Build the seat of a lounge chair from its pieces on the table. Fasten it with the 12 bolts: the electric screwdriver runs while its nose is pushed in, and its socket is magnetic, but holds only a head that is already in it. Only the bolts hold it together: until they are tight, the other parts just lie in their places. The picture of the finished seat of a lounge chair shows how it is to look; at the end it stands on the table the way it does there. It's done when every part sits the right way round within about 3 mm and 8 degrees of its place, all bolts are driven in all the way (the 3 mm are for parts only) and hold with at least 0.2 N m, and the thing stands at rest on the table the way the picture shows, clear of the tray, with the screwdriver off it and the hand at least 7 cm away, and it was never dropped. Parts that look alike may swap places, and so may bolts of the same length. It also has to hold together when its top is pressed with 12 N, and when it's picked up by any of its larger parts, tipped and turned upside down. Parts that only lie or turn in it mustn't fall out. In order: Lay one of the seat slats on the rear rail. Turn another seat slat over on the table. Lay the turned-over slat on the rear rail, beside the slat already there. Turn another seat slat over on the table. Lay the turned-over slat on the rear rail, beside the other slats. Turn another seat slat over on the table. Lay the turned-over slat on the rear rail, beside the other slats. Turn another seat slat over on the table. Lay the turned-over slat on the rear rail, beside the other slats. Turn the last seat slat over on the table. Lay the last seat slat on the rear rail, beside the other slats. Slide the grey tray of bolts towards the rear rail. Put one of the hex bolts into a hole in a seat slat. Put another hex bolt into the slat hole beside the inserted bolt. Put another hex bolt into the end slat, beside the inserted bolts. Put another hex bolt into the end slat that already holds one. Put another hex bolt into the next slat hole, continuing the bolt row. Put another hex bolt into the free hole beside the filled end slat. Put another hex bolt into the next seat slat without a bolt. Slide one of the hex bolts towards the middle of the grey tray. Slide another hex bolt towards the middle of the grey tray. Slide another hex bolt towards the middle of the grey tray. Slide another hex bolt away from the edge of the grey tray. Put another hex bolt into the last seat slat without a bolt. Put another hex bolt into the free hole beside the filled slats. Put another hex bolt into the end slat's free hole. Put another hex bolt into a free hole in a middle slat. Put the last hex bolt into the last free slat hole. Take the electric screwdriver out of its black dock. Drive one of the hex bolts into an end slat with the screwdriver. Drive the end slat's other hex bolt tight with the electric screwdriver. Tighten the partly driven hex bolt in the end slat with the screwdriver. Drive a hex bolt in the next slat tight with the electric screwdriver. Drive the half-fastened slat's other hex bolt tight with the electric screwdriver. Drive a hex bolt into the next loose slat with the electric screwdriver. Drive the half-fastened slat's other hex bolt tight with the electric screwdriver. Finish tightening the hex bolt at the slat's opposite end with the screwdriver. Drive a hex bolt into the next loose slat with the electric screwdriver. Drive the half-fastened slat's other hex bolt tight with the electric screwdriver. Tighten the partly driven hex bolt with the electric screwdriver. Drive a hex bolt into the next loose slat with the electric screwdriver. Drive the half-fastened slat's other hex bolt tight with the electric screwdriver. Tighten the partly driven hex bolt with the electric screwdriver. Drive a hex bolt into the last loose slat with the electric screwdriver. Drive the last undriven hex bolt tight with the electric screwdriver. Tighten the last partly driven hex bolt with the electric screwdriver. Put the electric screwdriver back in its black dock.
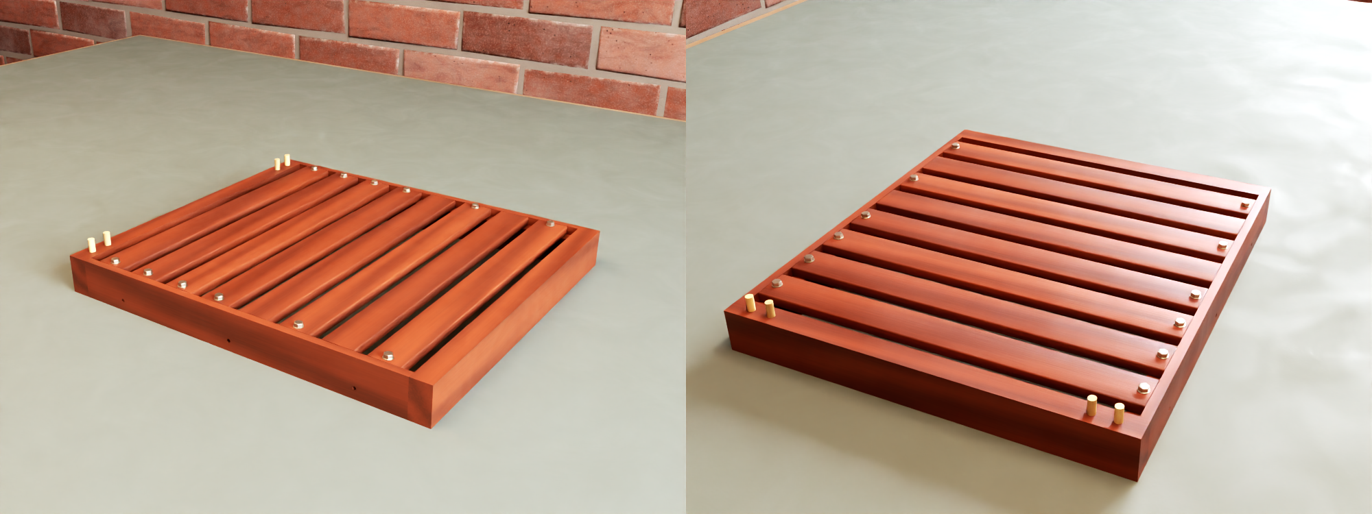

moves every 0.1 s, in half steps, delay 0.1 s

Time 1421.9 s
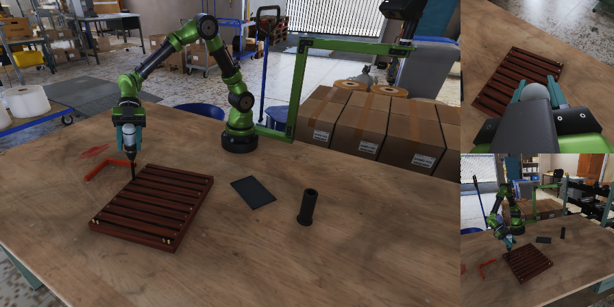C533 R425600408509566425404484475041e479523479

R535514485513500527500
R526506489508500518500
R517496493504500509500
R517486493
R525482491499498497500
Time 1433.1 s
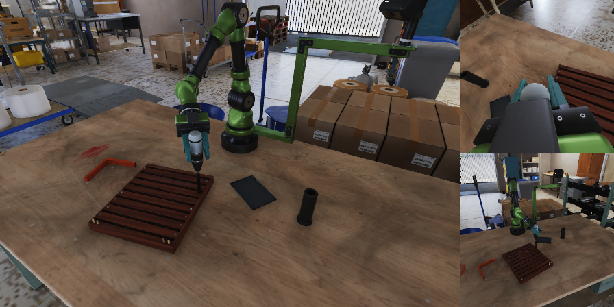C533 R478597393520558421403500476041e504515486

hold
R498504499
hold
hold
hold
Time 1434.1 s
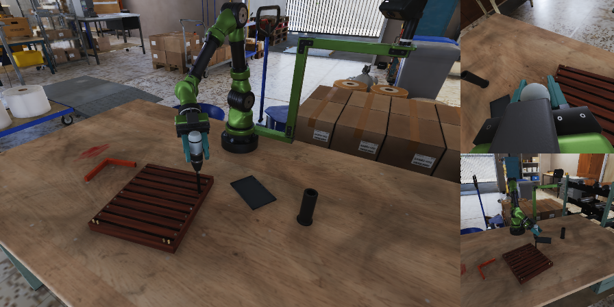C533 R478597392520558421403500476041e503515486

hold
hold
hold
hold
hold
hold
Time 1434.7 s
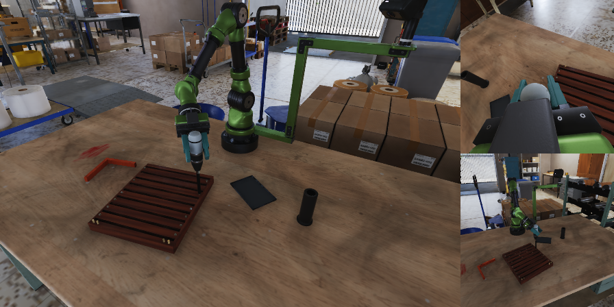C533 R478597392520558421403500476041e503515486

R500504500
R500508500
R500510500
hold
R500508500
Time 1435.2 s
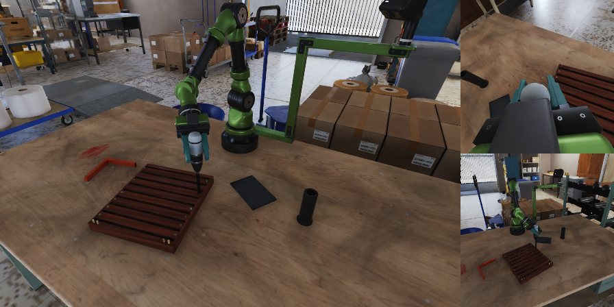C533 R478598392520558421403500476041e503515486

R500508500
R500508500
R500508500
R500510500
hold
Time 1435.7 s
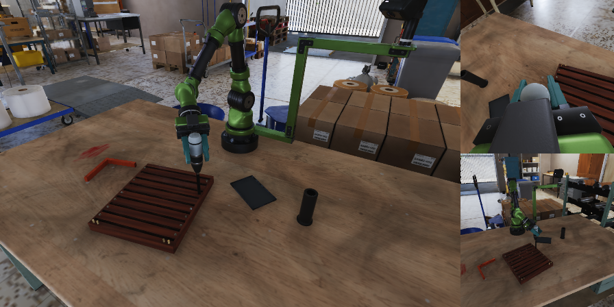C533 R478599392520558421403500476041e503515485

hold
R502510501
hold
hold
R500510500
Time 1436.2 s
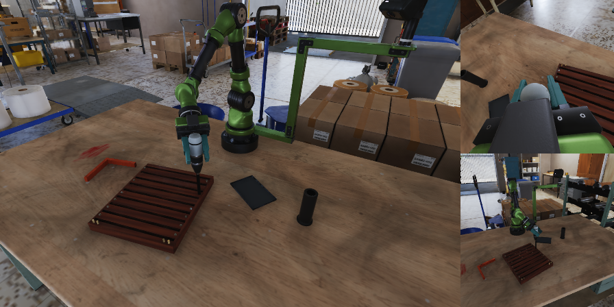C533 R478599392520558421403500476041e503515485

hold
hold
R500510500
hold
R502510501
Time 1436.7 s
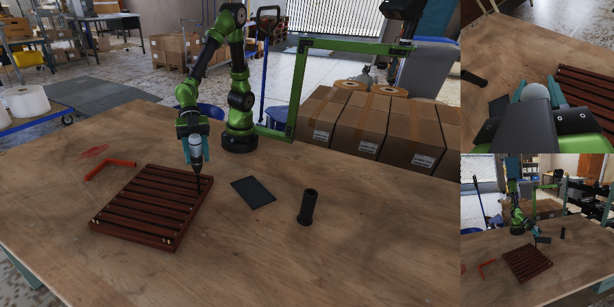C533 R478599392520558421403500476041e502516485

hold
hold
R500510500
hold
R500510500
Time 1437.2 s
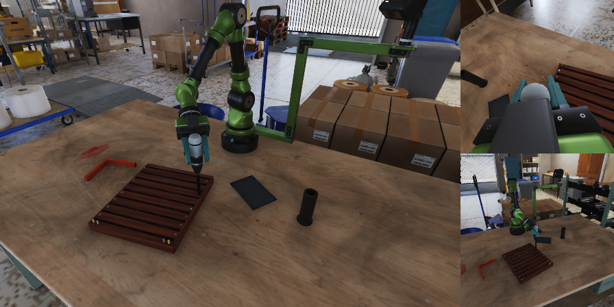C533 R478600392520558421403500476041e502516485

hold
R502510501
hold
hold
hold
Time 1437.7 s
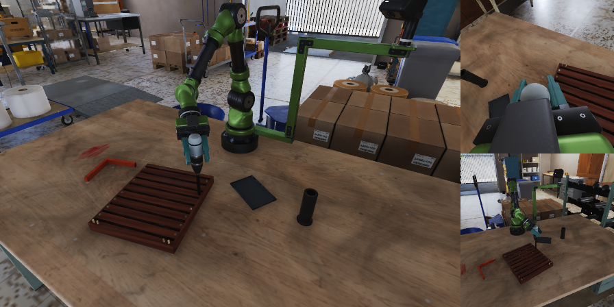C533 R478600392520558421403500476041e502516485

hold
hold
hold
hold
hold
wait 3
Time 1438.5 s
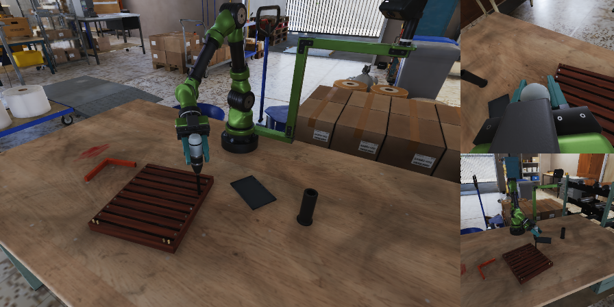C533 R478600392519558421403500476041e502516485

hold
hold
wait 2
R500508500
R500506500
R499502502
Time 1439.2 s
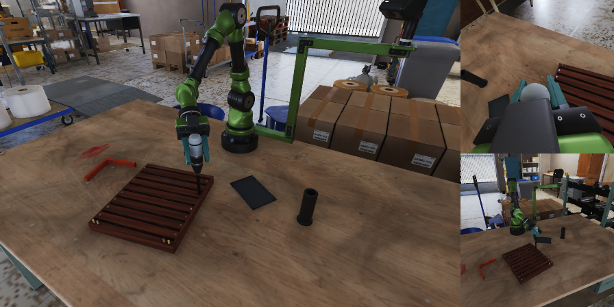C533 R478600392520558421403500476041e502516485

R497498501498500499500
R492498502498500495500
R485498503498500487500
R474502506495500479500
R462504507494500474500
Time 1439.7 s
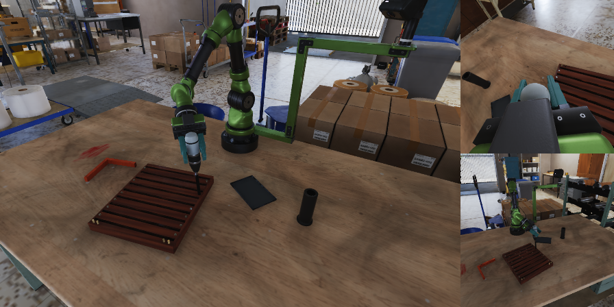C533 R475599393524555420403506475041e501516484

R457506509494500469500e450518466
R457506509492500468500
R461506509494500472500
R467504507494502477500
R479500505497502485500
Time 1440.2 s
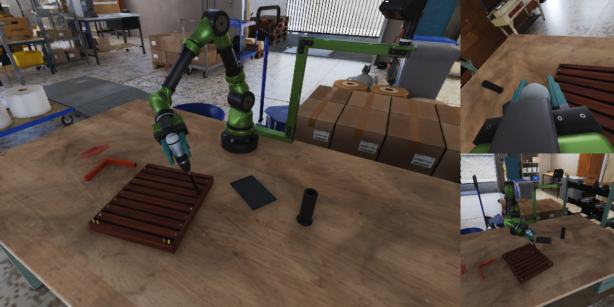C533 R464599396538542417409531474041e488520477

R490490502
R504484505499496502500
R517482511499490506500
R528486520500482513500
R537490524500476518500
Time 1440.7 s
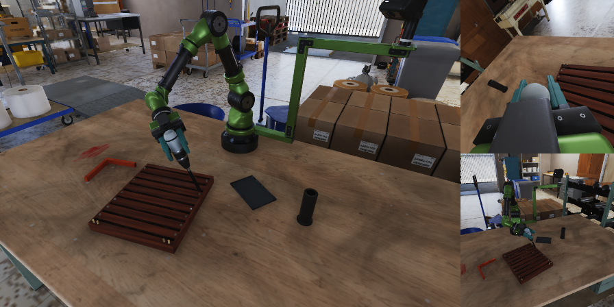C533 R465597398542541419410531469041e486521477

R542494527499472520500
R546496529498472521500
R548494528499472522500
R549492526500472521500
R549494526499472520500
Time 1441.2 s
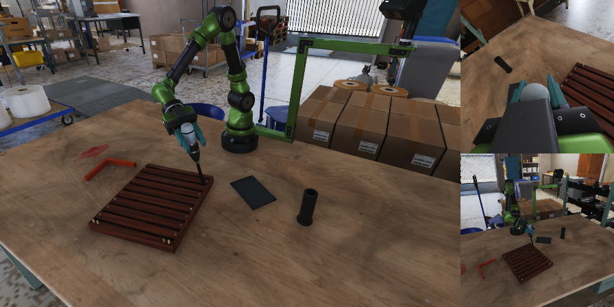C533 R477595405552550431417513446041e493518482

R547494523499474520500
R535496519500478516500
R522496514501484512500
R511496508499492506500
R504498505
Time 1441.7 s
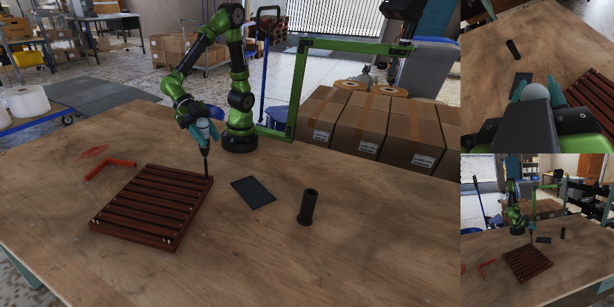C533 R487594411557557441428501431041e501516486

hold
hold
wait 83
R498500499
R497504501
R497506501
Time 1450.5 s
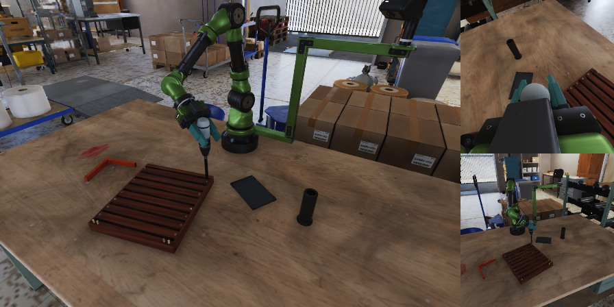C533 R487595411557557441428500430041e501516486

R497506501
R499504502
R500502500
R500502500
hold
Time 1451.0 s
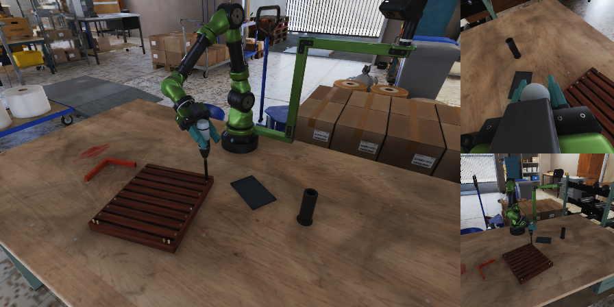C533 R487596411557557441428500430041e500516486

R500500500
R500500500
hold
R500500500
hold
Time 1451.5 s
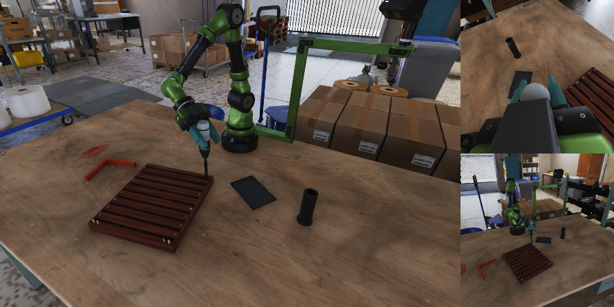C533 R487597411557557441428500430041e500516486

hold
R499500502
hold
hold
hold
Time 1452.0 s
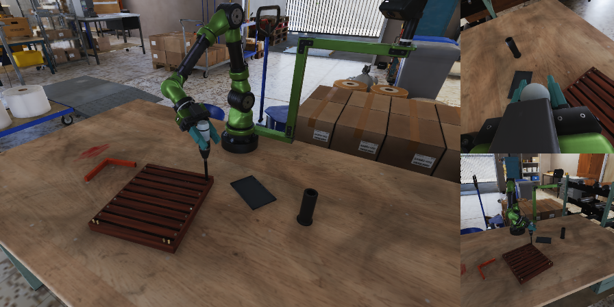C533 R487597411557557441428500430041e500516486

R500500500
hold
R500500500
R500500500
hold
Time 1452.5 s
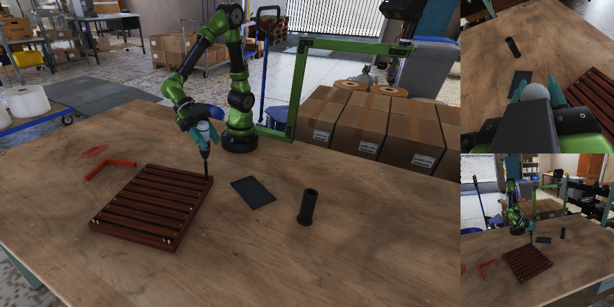C533 R487597411557557441428500430041e500516485

R500500500
hold
hold
hold
hold
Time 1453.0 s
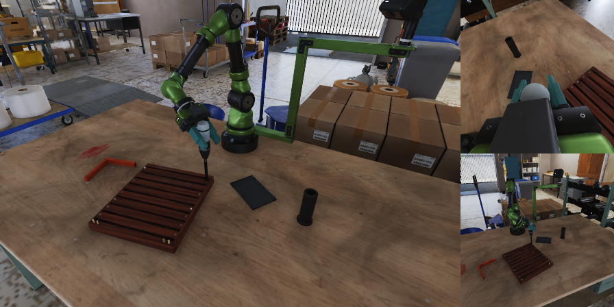C533 R487597411557558441428500430041e499516485

hold
hold
hold
hold
hold
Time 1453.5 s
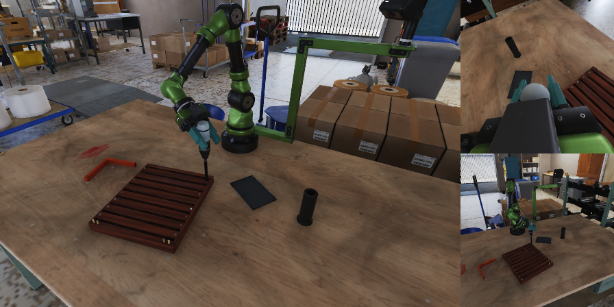C533 R487597411557557441428500430041e499516485

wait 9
R500498500
hold
R500500500
R500502500
R500504500
hold
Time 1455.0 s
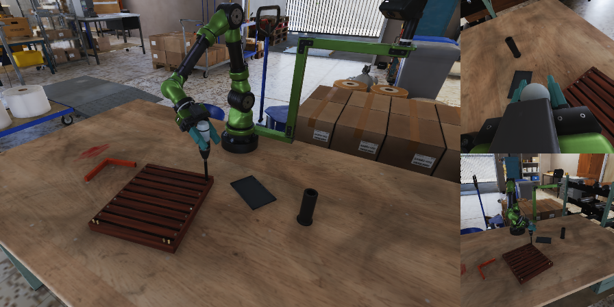C533 R487597411557557441428500430041e499516485

R501506498
hold
R503506499
hold
hold
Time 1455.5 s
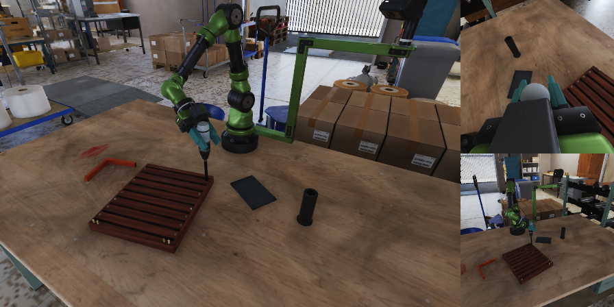C533 R487598411557558441428501431041e499516485

hold
R502506501
hold
hold
hold
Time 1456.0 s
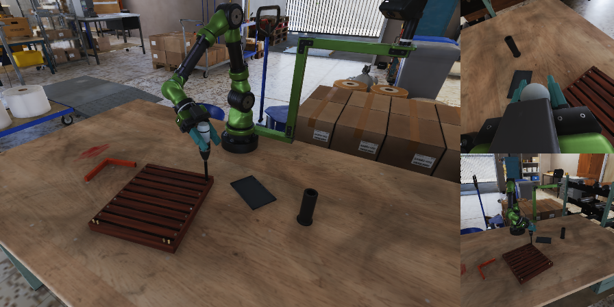C533 R487598411557558441428500431041e499516485

hold
hold
R501506498
hold
hold
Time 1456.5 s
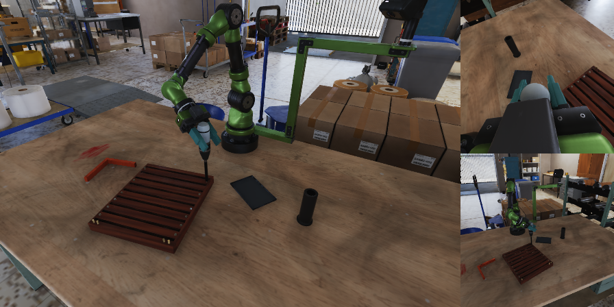C533 R487598411557558441428500431041e499516485

hold
hold
R502502501
hold
R500500500
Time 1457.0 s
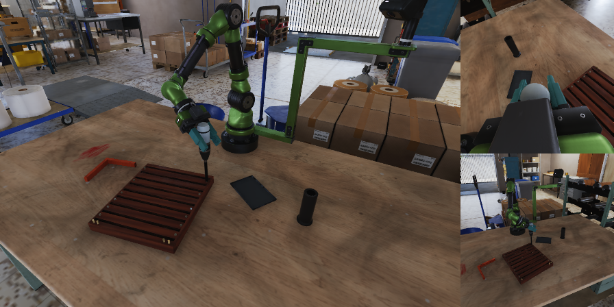C533 R487598411557558442428500430041e499516485

R500500500
R500498500
R500498500
hold
hold
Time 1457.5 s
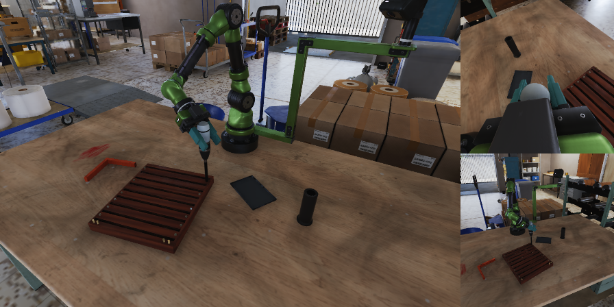C533 R487598411557558441428500430041e499516485

hold
hold
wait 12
R497498501
R495498502499500497500
R486498504498500492500
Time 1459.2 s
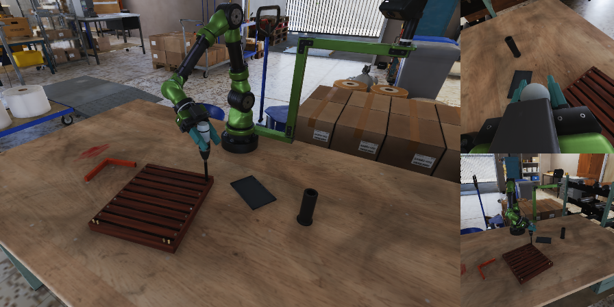C533 R487598411557557441428500430041e499516485

R477498506495500484500
R467500507494500477500
R460500508493500471500
R456500510492500468500
R458500511492500468500
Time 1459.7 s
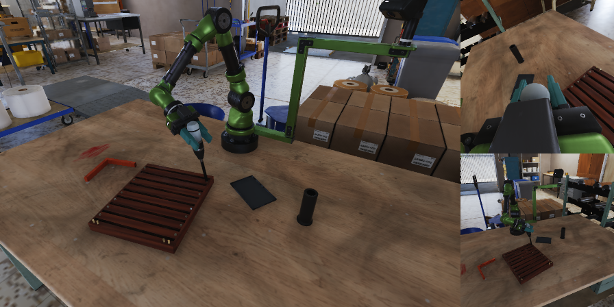C533 R479597413566544439429511430041e488519481

R467500507494500474500
R475498505496500482500
R478492504
R477488506502500501500
R458490511504500509500
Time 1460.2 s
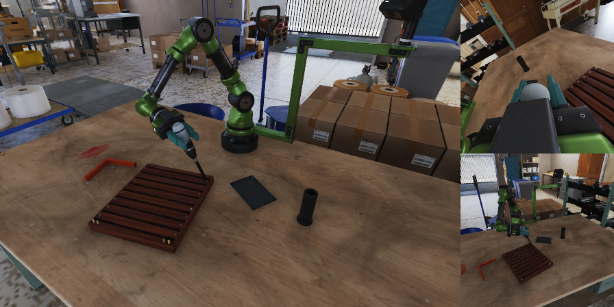C533 R470597415574526438433521429041e475526478

R432492521504500518500
R418494526505502521500
R417494528504502522500
R416496530504500522500
R416498530504500522500
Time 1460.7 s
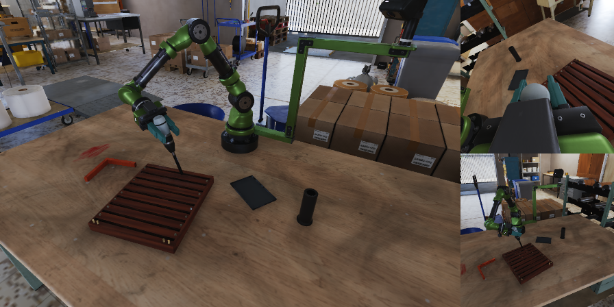C533 R452595421568540439430513430041e472527481

R419498529504500522500
R423498529505500521500e474514520
R439498522505500516500
R458498514502500513500e484510517
R478498507
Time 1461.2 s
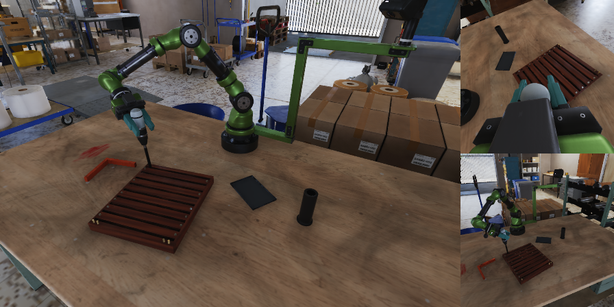C533 R431594429559555441428502430041e465531484

hold
hold
hold
hold
hold
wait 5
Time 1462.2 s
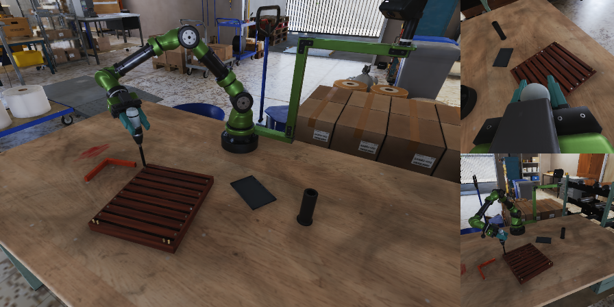C533 R428594429558557441428500430041e463532486

hold
hold
hold
hold
hold
R500498500
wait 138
R499500502
R496504503
R496508503
R496506503
R499504502
hold
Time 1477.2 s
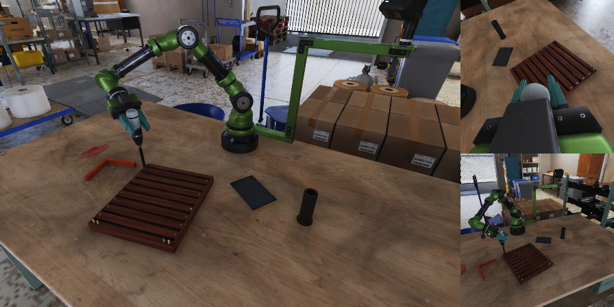C533 R428596430558557441428500430041e463533486

R500502500
hold
R502500501
R501500503
R499500502
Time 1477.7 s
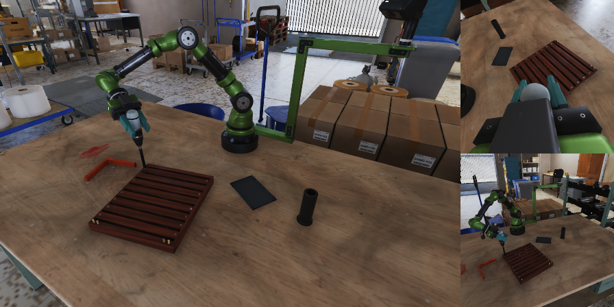C533 R428596430558557441428500430041e462533486

R498500499
hold
R498500499
hold
hold
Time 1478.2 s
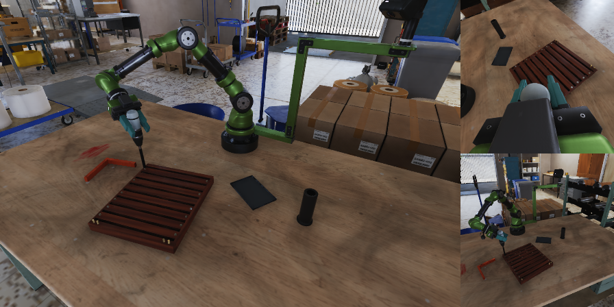C533 R427597430558557441428500430041e462533486

hold
R502500501
hold
hold
R500502500
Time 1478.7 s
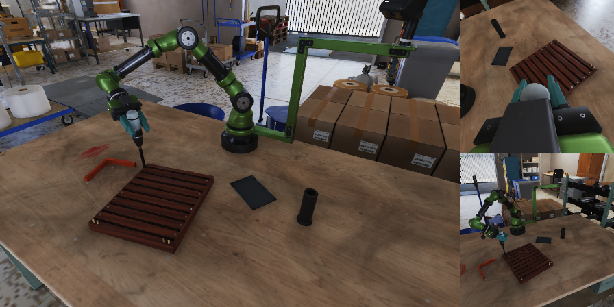C533 R428597430557557441428500430041e462533486

hold
R500504500
hold
hold
hold
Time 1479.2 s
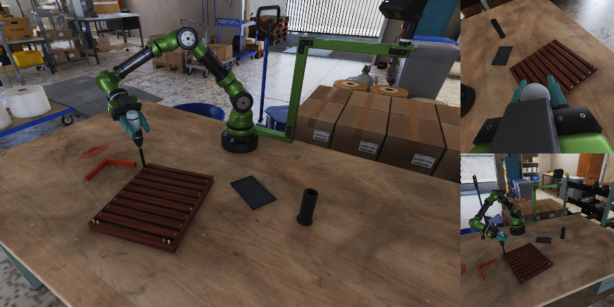C533 R428597430557557441428500430041e462533486

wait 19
R500500500
R500498500
R500494500
R500490500
R499486497
R499486497
R502490496498500499500
R502494496
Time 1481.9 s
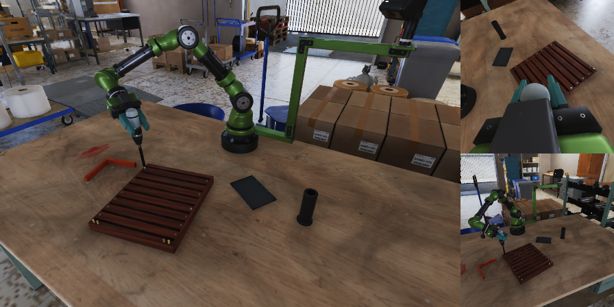C533 R428595430558557441428500430041e463532486

hold
R500496500
hold
hold
hold
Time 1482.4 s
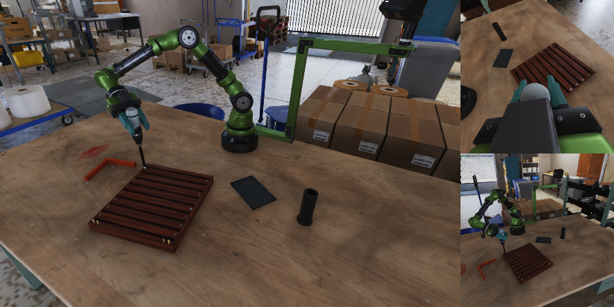C533 R428594429558556441428500430041e463532486

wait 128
R499502502
R497506505
R498508508
R497508505
R499506502
hold
